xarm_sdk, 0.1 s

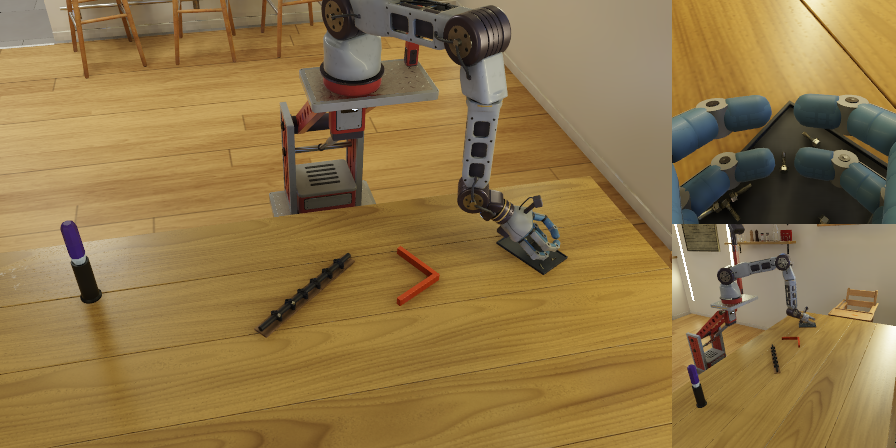R 733 389 31, 35 78 -52, 92 -40 0, 12, tips 18 -14 130, 18 14 131, -18 14 131, -18 -14 131. Base. Camera 1802 -410 1125, -74 17 -64, 22 98 1
arm.set_servo_cartesian([733.0, 388.9, 31.5, 179.5, -58.6, 66.7])
arm.set_gripper_position(80)
arm.move_thumb(18.4, -14.2, 130.5)
arm.move_index(18.4, 13.6, 130.6)
arm.move_middle(-18.4, 13.9, 130.5)
arm.move_ring(-18.4, -14.0, 130.7)
base.move(0.0, 0.0, 0.0)

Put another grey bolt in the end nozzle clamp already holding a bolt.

arm.set_servo_cartesian([732.3, 388.7, 25.8, 179.5, -58.5, 66.7])
arm.set_gripper_position(79)
arm.move_thumb(18.4, -13.6, 130.4)
arm.move_index(18.4, 13.5, 130.6)
arm.move_middle(-18.4, 13.4, 130.5)
arm.move_ring(-18.4, -13.5, 130.2)
